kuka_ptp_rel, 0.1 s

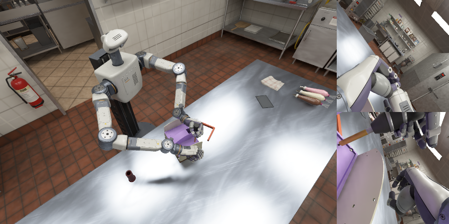R joints 83 45 -103 78 11 -13 50, 769 -241 143, 64 -11 -76, 61 68 42, 3, tips 18 34 106, 18 60 108, 7 43 74, -10 40 66, -21 39 59. L joints 89 2 -117 73 -18 -53 -145, 720 -158 260, 50 -87 2, -87 -50 -4, 0, tips 19 -29 123, 22 -41 122, 6 -41 122, -10 -39 74, -22 -37 72. Torso joints 650. Base. Camera 872 -674 1075, -37 55 -75, 87 49 -7

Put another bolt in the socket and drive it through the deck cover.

R: PTP_REL {A1 -0.01, A2 -0.05, A3 -0.02, A4 -0.10, A5 0.02, A6 0.06, A7 0.01}
L: PTP_REL {A1 -0.09, A2 -0.11, A3 0.00, A4 -0.22, A5 -0.03, A6 0.08, A7 0.04}
